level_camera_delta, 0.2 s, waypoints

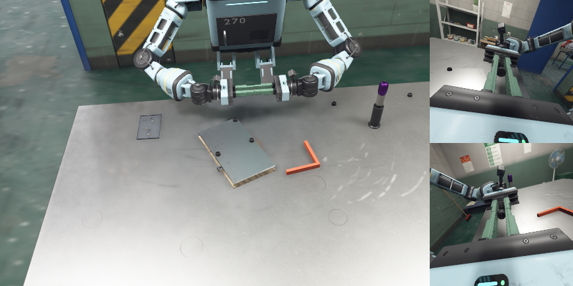R 59 1122 1400, 100 1 2, 2 0 -100, 18. L 84 1121 1400, -100 -1 -2, -2 0 100, 19. Base. Camera 1287, -5 71 70, 100 8 0

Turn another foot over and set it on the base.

R500500500500500500498 L500500500500500500513 B500500500
